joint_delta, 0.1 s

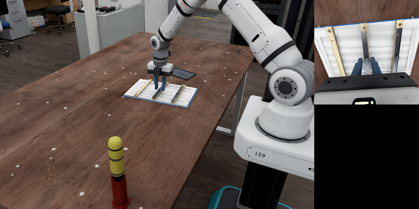R joints 112 48 92 0 41 61, -162 -545 33, 1 0 -100, -11 99 0, 26. Torso joints 463. Base. Camera 856 -45 603, -77 -39 -51, -45 89 0

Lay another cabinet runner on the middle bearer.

R500495501500504500500 B500500500
